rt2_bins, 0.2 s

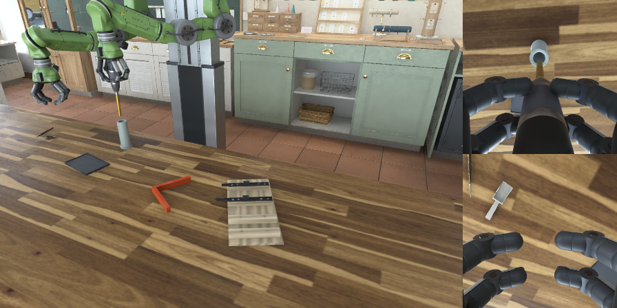R 494 -301 170, 0 -1 -100, -42 91 -1, 26, tips 18 -21 131, 18 21 131, -18 21 130, -18 -21 130. L 423 -21 268, -1 0 -100, 9 100 0, 13, tips 19 15 130, 18 -14 130, -18 -9 128, -18 10 129. Base. Camera 1337 903 589, -80 -39 -46, -43 90 -1

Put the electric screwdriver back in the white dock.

0 128 128 128 128 128 128 202 128 128 128 128 128 128 128 128 128 128 128 128 128 128 121 128 131 128 255 128 128 128 128 128 128 128 128 128 128 128 128 128 128 128
